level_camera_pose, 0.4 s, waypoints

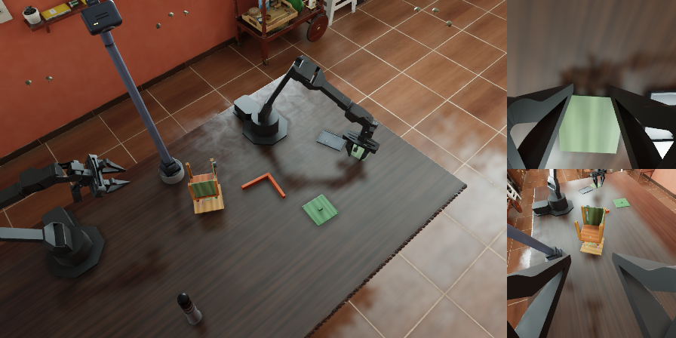R -452 993 671, 71 63 33, 42 -1 -91, 50. L 401 1303 969, -6 99 -9, -81 1 59, 44. Camera 1317, -3 82 57, 100 3 0
R387748418571563533542499409050 L600826492494599491419501559044

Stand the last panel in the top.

R387748418571563533542499409051 L614826511495599491414500551044
